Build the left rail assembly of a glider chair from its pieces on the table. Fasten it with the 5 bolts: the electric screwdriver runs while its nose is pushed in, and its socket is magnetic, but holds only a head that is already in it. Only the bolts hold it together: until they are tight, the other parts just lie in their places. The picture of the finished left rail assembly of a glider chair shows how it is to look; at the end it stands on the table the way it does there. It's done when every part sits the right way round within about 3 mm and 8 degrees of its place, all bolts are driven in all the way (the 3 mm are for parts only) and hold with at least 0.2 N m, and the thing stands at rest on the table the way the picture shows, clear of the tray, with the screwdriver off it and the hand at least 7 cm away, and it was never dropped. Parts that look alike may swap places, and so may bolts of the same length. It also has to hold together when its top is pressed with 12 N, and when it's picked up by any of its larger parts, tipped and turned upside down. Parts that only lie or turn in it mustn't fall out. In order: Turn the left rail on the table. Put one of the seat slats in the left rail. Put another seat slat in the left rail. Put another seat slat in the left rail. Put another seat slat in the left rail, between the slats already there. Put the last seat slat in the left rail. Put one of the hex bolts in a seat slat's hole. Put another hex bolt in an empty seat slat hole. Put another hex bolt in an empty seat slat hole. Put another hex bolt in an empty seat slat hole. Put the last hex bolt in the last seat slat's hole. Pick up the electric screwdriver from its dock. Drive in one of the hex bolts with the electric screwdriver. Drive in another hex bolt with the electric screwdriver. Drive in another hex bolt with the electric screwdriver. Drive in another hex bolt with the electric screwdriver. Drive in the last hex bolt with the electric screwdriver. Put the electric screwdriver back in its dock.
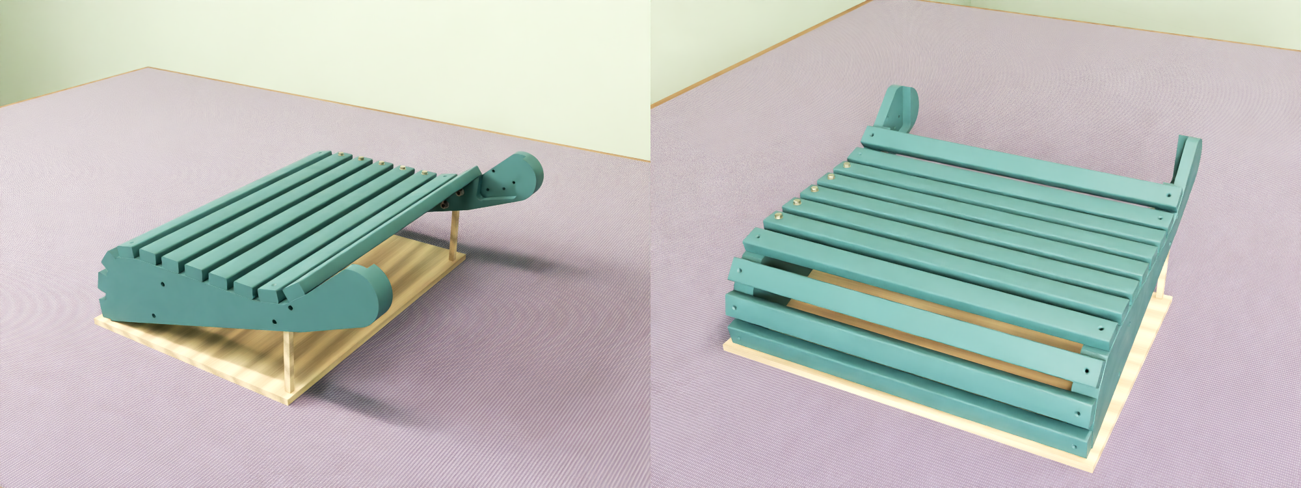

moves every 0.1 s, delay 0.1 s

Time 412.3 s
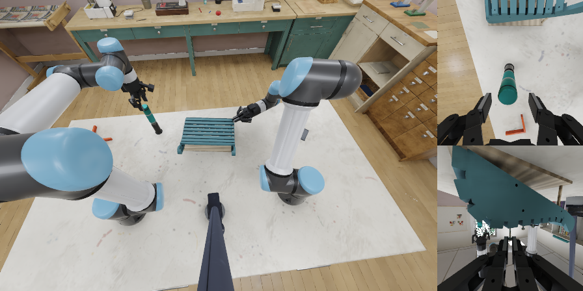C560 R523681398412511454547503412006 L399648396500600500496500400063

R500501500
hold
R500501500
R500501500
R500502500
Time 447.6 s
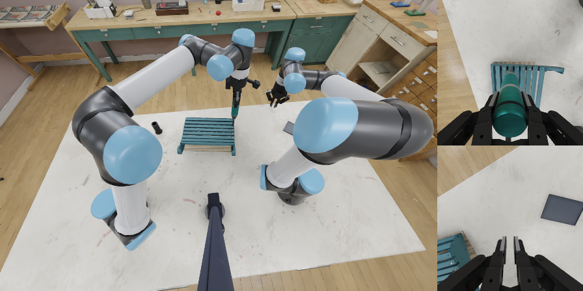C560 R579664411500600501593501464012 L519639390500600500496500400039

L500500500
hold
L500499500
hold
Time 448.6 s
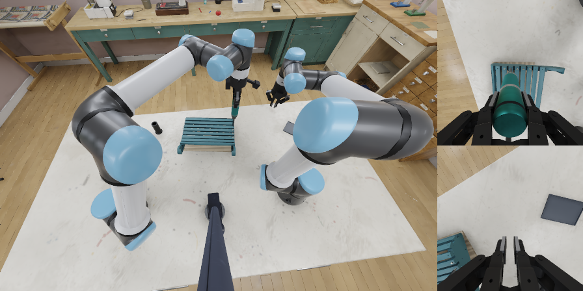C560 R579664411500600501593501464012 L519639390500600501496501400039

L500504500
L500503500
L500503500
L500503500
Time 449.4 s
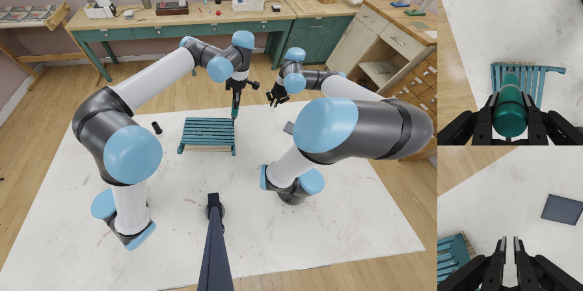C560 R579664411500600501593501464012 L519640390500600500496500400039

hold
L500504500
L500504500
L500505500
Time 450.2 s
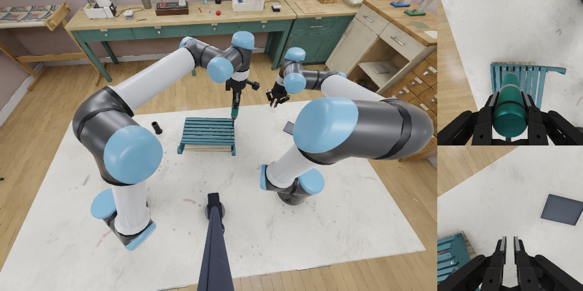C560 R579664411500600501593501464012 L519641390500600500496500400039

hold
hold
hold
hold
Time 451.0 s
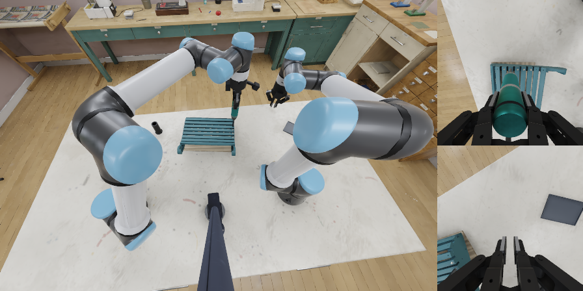C560 R579664411500600501593501464012 L519641390500600501496501400039

hold
hold
L500505500
hold
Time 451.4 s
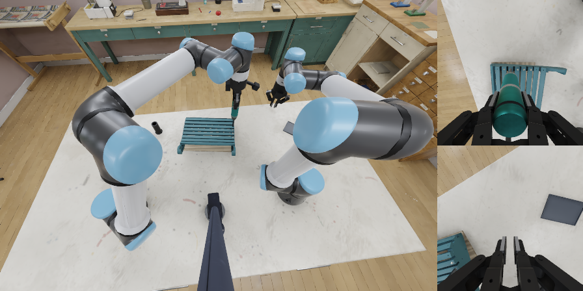C560 R579664411500600501593501464012 L519641390500600501496501400039

hold
hold
hold
hold
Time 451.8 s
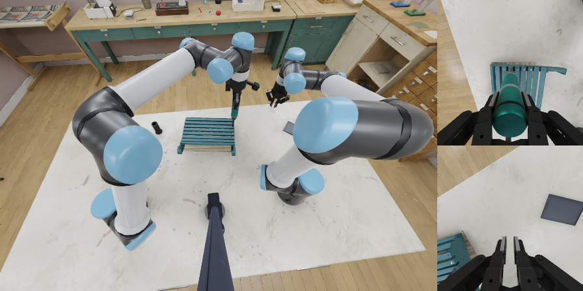C560 R579664411500600501593501464012 L519641390500600500496500400039

L500505500
hold
hold
hold
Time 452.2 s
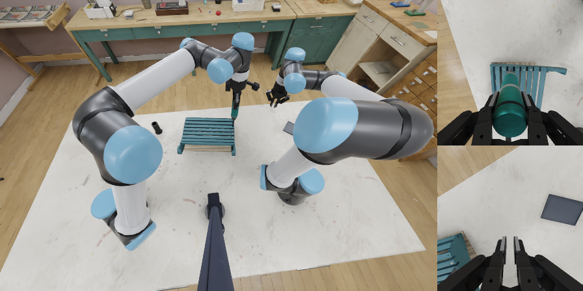C560 R579664411500600501593501464012 L519641390500600500496500400039

hold
hold
L500505500
hold
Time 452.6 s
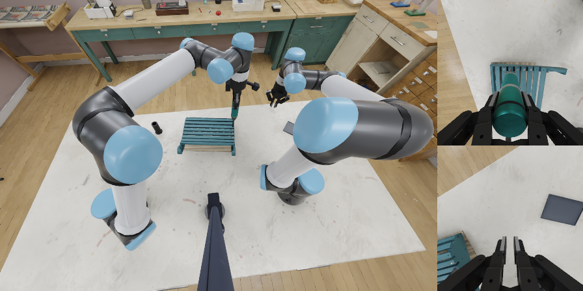C560 R579664411500600501593501464012 L519641390500600500496500400039

hold
hold
hold
hold
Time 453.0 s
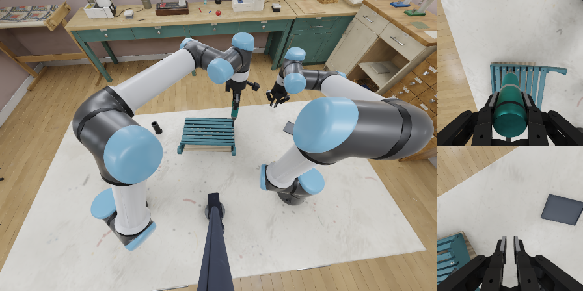C560 R579664411500600501593501464012 L519642390500600500496500400039

hold
hold
L500505500
hold
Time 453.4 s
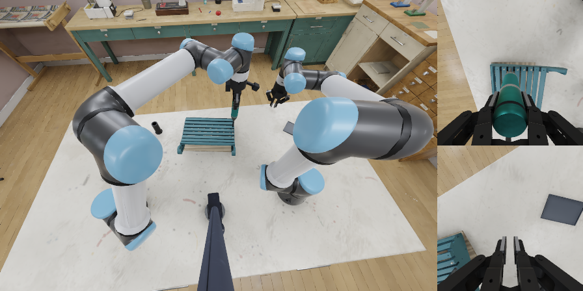C560 R579664411500600501593501464012 L519642390500600500496500400039

hold
hold
hold
hold
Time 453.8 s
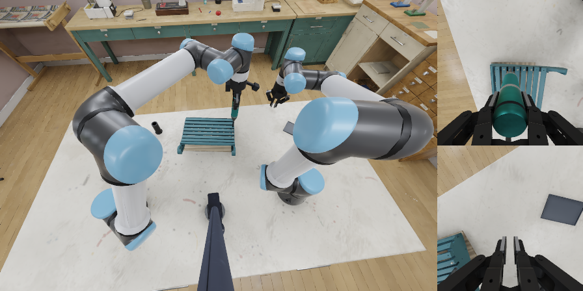C560 R579664411500600501593501464012 L519642390500600500496500400039

hold
hold
L500505500
hold
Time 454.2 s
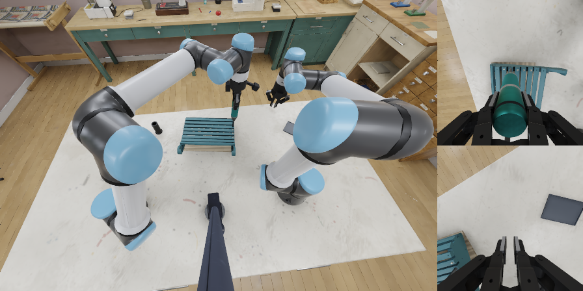C560 R579664411500600501593501464012 L519642390500600500497500400039

hold
hold
hold
hold
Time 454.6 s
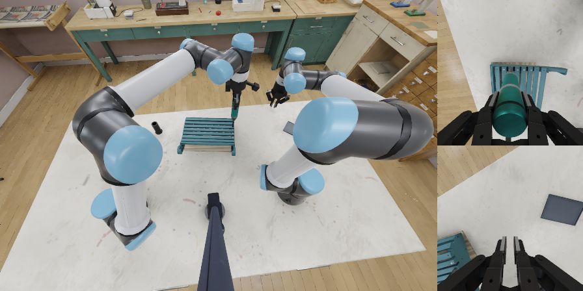C560 R579664411500600501593501464012 L519642390500600500496500400039

hold
hold
hold
hold
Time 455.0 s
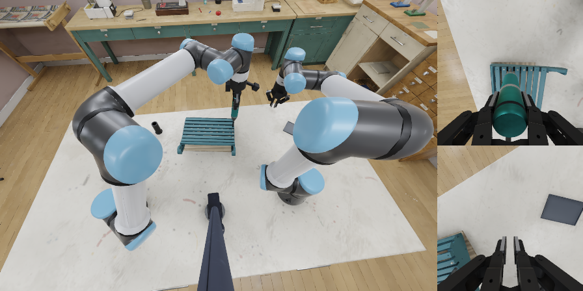C560 R579664411500600501593501464012 L519642390500600500496500400039

hold
hold
hold
hold
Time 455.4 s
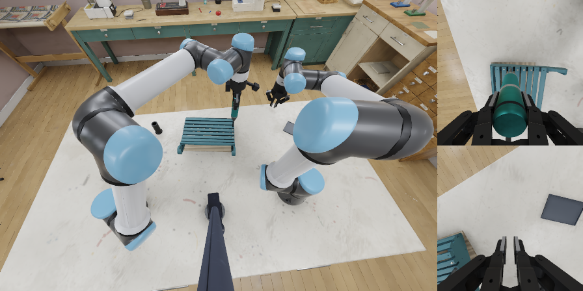C560 R579664411500600501593501464012 L519642390500600500496500400039

hold
hold
hold
hold
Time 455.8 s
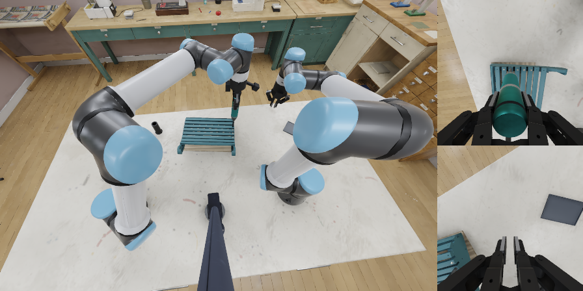C560 R579664411500600501593501464012 L519642390500600500496500400039

hold
hold
hold
hold
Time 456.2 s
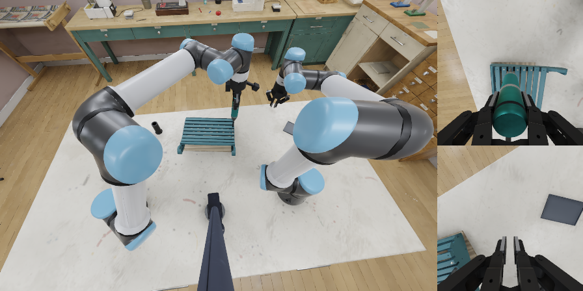C560 R579664411500600501593501464012 L519642390500600500496500400039

hold
hold
hold
hold
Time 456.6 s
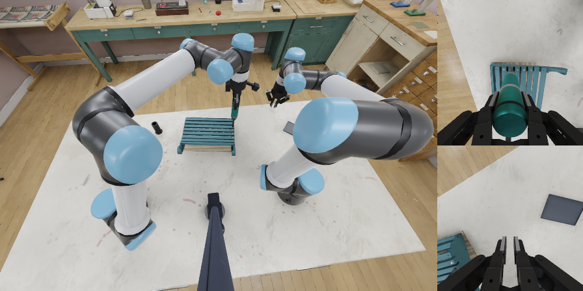C560 R579664411500600501593501464012 L519642390500600500496500400039

hold
hold
hold
hold
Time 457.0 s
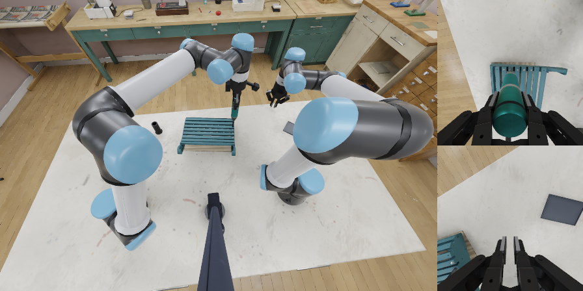C560 R579664411500600501593501464012 L519642390500600500496500400039

hold
hold
hold
hold
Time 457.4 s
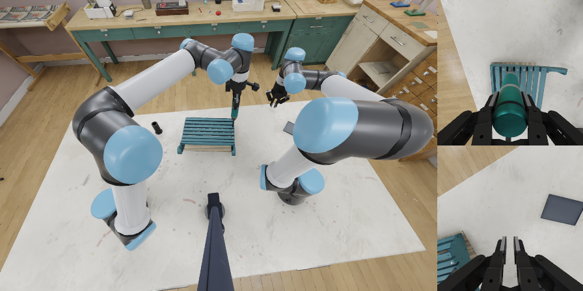C560 R579664411500600501593501464012 L519642390500600500496500400039

hold
hold
hold
hold
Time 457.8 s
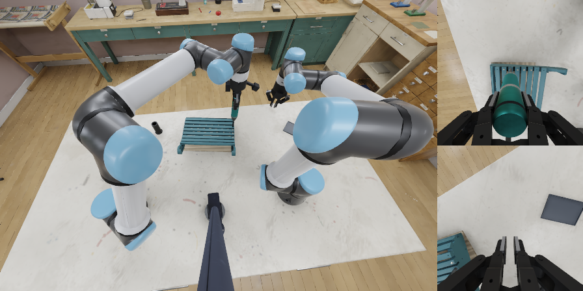C560 R579664411500600501593501464012 L519642390500600500496500400039

hold
hold
L500502500
L500492500
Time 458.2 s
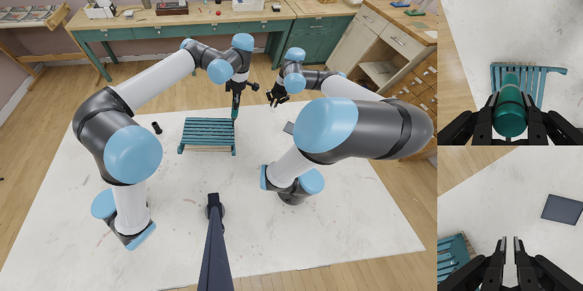C560 R579664411500600501593501464012 L519642390500600500496500400039

L500483498
L500484491
L500489485
L500495484
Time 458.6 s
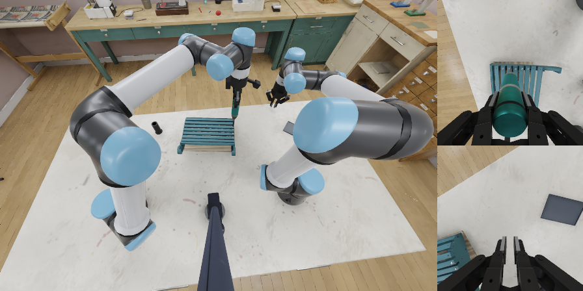C560 R579664411500600501593501464012 L519637387500600500496500400039

L499498488
L499499493
L500499498
hold
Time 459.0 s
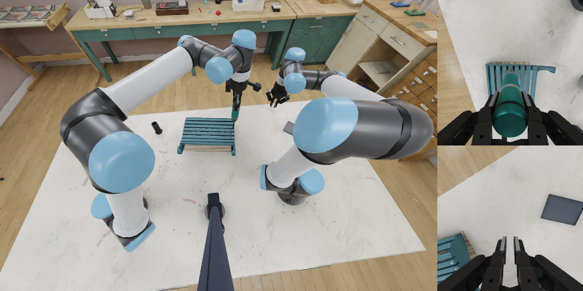C560 R579664411500600501593501464012 L519636383500600500496500400039

hold
hold
hold
hold
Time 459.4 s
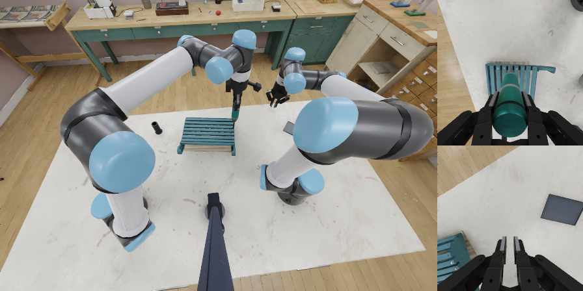C560 R579664411500600501593501464012 L519636383500600500496500400039

hold
hold
hold
hold
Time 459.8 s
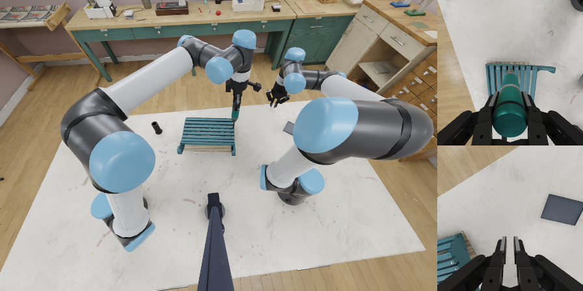C560 R579664411500600501593501464012 L519636383500600500496500400039

hold
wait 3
L500500500
L499501501
L499501501
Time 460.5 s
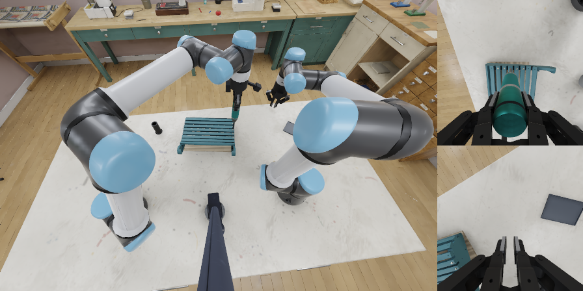C560 R579664411500600501593501464012 L519637383500600500496500400039

L500500500
L500500500
L500501500
hold
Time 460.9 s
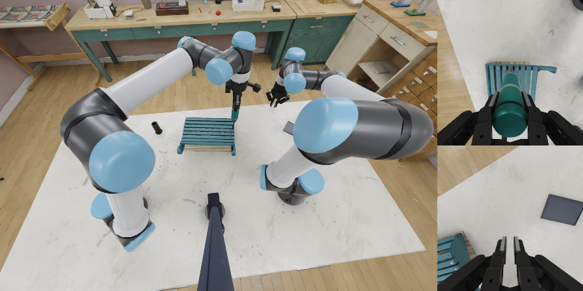C560 R579664411500600501593501464012 L519638383500600500496500400039

L500500500
L500500500
L500500500
L500500500
